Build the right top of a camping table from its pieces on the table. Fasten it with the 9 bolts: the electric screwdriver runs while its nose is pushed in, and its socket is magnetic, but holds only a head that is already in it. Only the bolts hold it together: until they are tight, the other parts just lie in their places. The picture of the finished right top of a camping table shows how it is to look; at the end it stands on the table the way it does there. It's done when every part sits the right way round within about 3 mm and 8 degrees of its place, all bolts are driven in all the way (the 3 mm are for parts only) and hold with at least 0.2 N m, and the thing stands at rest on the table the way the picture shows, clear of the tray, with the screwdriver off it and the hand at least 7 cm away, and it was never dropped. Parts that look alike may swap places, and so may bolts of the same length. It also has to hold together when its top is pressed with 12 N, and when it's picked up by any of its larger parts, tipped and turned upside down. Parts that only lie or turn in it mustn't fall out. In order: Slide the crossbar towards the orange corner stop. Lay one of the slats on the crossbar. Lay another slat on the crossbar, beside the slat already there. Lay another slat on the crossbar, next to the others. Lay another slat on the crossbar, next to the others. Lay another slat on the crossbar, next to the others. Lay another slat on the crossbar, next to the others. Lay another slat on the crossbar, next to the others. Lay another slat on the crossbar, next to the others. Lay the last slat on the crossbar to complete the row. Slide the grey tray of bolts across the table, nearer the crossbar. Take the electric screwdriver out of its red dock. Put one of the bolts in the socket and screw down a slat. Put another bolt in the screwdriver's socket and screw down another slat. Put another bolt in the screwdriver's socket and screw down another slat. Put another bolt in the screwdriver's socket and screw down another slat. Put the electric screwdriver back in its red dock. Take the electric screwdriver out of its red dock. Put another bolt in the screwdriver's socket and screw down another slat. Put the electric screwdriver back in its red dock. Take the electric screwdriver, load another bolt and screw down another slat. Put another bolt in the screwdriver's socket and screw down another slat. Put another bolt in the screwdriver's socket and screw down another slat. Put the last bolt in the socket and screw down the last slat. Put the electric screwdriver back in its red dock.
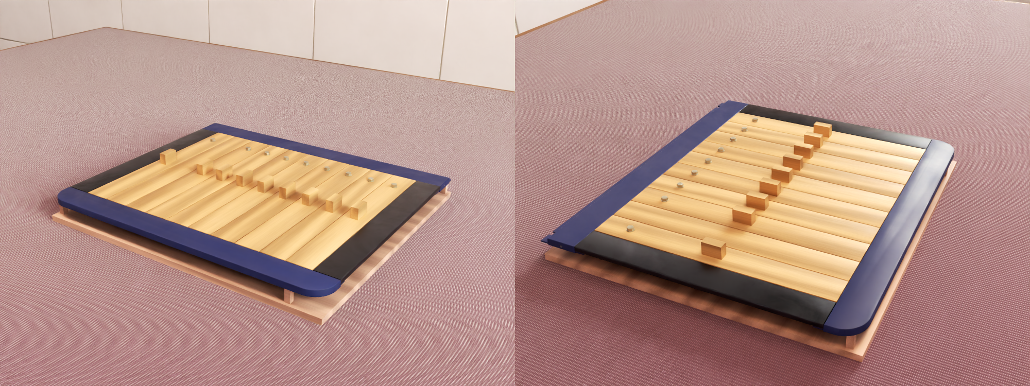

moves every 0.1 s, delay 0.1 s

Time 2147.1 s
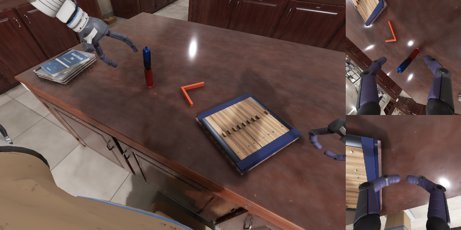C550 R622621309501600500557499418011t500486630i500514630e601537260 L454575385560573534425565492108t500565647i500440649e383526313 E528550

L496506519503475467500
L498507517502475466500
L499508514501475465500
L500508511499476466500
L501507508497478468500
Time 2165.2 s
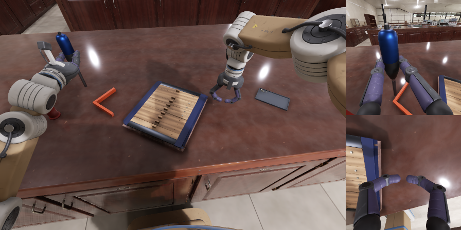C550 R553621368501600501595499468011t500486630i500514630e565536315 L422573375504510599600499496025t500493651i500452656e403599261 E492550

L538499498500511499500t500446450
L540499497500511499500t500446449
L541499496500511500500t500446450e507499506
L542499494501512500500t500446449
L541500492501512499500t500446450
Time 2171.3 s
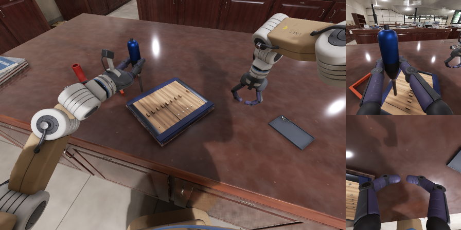C550 R578623368500600500580500439011t500486630i500514630e578539314 L473575366551509586586495449024t500493651i500452656e414600265 E492550

R549502490500518500500 Lt500446449
R551503488500518499500 Lt500446450
R549503486500518499500 Lt500446449
R549502484500518499500 Lt500446450
R549502482500518499500e516510494 Lt500446449
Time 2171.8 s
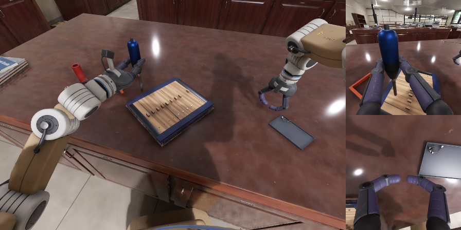C550 R604625363500600500555500417011t500486630i500514630e591541311 L473575366551509586586495449024t500493651i500452656e414600265 E492550

R545503481500517499500 Lt500446450
R540505480500515499500 Lt500446449
R531509483500512498500 Lt500446450
R522511487500509498500 Lt500446449
R513512491500505499500 Lt500446450
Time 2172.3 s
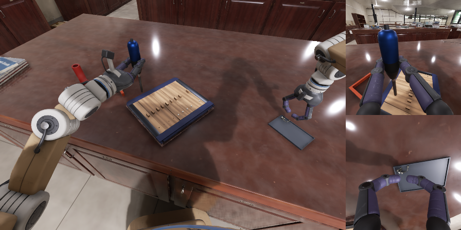C550 R626631355501600499530499405011t500486630i500514630e600547307 L473575366551509586586495449024t500493651i500452656e413600265 E492550

R506510493 Lt500446449
R500507496 Lt500446450
R499504497 Lt500446449
R498501498 Lt500446450
R498499497500501500500 Lt500446449
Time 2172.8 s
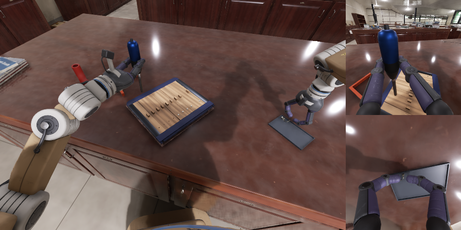C550 R628635354502600499529499404011t500486630i500514630e600550307 L472575366551509586586495450024t500493651i500452656e413600265 E492550

R498498497 Lt500446450
Lt500446449
Lt500446450
Lt500446449
Lt500446450
Lt500446449
Lt500446450
Lt500446449
Lt500446450
Lt500446449
Lt500446450
Lt500446449
Lt500446450
Lt500446449
Lt500446450
Lt500446449
Lt500446450
Lt500446449
Lt500446450
Lt500446449
R498498497501499500500 Lt500446450
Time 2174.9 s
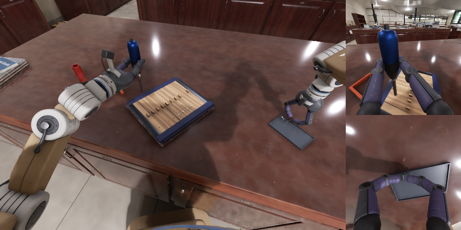C550 R628635354501600499528499404011t500486630i500514630e600551307 L473575366551509586586495450024t500493651i500452656e413600265 E492550

R498500497501498500500 Lt500446449
R497502496501497500500 Lt500446450
R497504496500496500500 Lt500446449
R497503497500497500500 Lt500446450
R497502498 Lt500446449
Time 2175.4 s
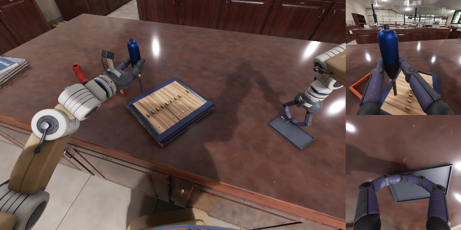C550 R627637354501600500533499406011t500486630i500514630e600552307 L473575366551509586586495450024t500493651i500452656e413600265 E492550

Lt500446450
R499499497 Lt500446449
Rt500505500i500495500 Lt500446450
Rt500506500 Lt500446449
Ri500495500 Lt500446450
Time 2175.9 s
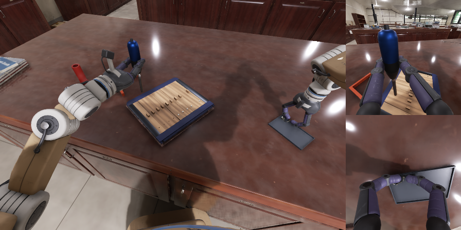C550 R627638354501600500533499406007t500488630i500511631e600552307 L473575366551509586586495450024t500493651i500452656e413600265 E492550

Rt500504500i500495500 Lt500446449
Rt500504500i500495500 Lt500446450
Rt500500498i500497498 Lt500446449
Rt500500498 Lt500446450
Lt500446449
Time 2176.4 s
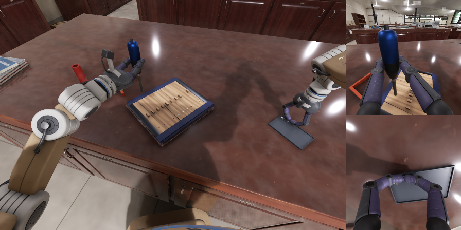C550 R627638354501600500533500406000t500491629i500508630e600552307 L473575366551509586586495450024t500493651i500452656e413600265 E492550

Rt500502500i500497499 Lt500446450
Rt500502500 Lt500446449
R498498496 Lt500446450
R499498494 Lt500446449
R499499491 Lt500446450
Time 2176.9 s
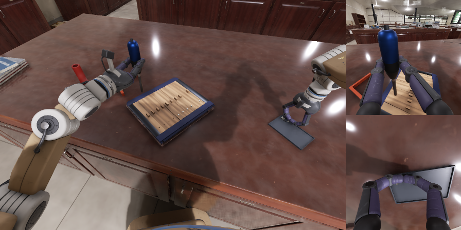C550 R627638354501600500533500406000t500492630i500506629e600552307 L473575366551509586586495450024t500493651i500452656e413600265 E492550

R499499488 Lt500446449
R499499486e517497491 Lt500446450
R499498486 Lt500446449
R499498487 Lt500446450
R499498488 Lt500446449
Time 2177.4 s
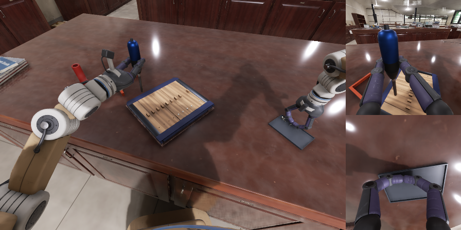C550 R628638349502600500533500406000t500492630i500506630e611548300 L473574366551509586586495450024t500493651i500452656e413600266 E492550

R499498487 Lt500446450
R498498487 Lt500446449
R498498488 Lt500446450
R499498490i500498499 Lt500446449
R499498493 Lt500446450
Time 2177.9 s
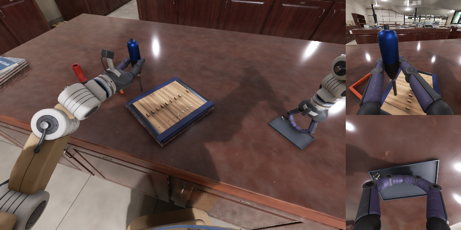C550 R628638344502600500533500406000t500492630i500506630e618547295 L472574366551509586586495449024t500493651i500452656e413600266 E492550

Rt500499500i500501500 Lt500446449
R499498498500500499500t500495500i500506500 Lt500446450
Rt500493501i500508501 Lt500446449
R499498498500500500500t500494500i500507501 Lt500446450
Lt500446449
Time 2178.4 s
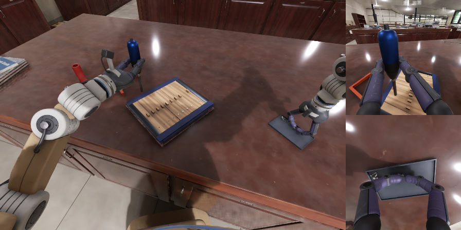C550 R628638343502600500533499406009t500487630i500512630e618547294 L472575366551509586586495450024t500493651i500452656e413600266 E492550

Lt500446450
Lt500446449
Lt500446450
Lt500446449
Lt500446450
R498496498 Lt500446449
R498493498 Lt500446450
R497492498 Lt500446449
R496493497 Lt500446450
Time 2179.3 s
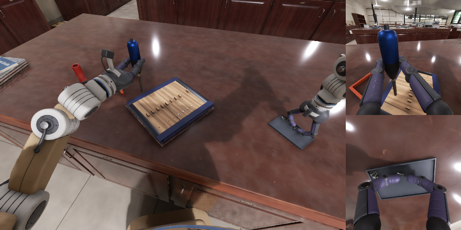C550 R627637343502600500533499406014t500485630i500515631e619546294 L472575366551509586586495450024t500493651i500452656e413600265 E492550

R497495497 Lt500446449
Lt500446450
Lt500446449
Lt500446450
Lt501446449
Lt501446450
Lt501446449
Lt501446450
Lt501446449
Lt501446450
Lt501446449
Lt501446450
Lt501446449
Lt501446450
Lt501446449
Lt501446450
Lt501446449
Lt501446450
Lt501446449
Lt501446450
Lt501446449
Lt501446450
Lt501446449
Lt501446450
Lt501446449
Lt501446450
Lt501446449
Lt501446450
Lt501446449
Lt501446450
Lt501446449
Lt501446450
Lt501446449
Lt501446450
Lt501446449
Lt501446450
Lt501446449
Lt501446450
Lt501446449
Lt501446450
Lt501446449
Lt501446450
R499498498500504500500 Lt501446449
